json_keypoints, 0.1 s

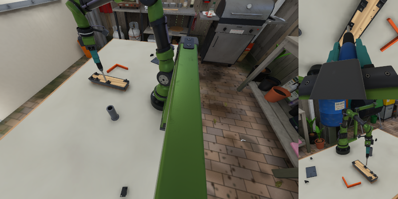R 417 -31 235, 5 2 -100, 59 -81 1, 35. Camera -3 427 540, 14 -60 -78, -97 -23 0
{"arm": {"points": [410.7, -34.0, 354.8, 400.6, -9.0, 234.7, 432.7, -53.2, 235.2]}}

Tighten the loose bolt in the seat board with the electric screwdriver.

{"arm": {"points": [410.5, -33.9, 355.9, 410.7, -22.7, 236.0, 422.4, -38.9, 236.2]}}
